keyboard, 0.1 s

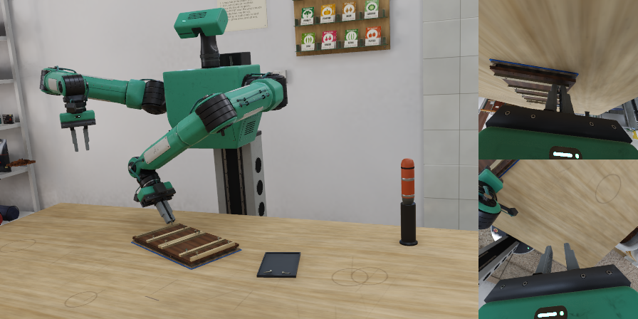R -555 256 1714, 1 100 0, -94 1 -33, 24. L -260 486 1572, 44 75 -50, 76 -1 65, 6. Base. Camera 528, -1 19 98, 100 8 0

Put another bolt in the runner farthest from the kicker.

L> f1 x6
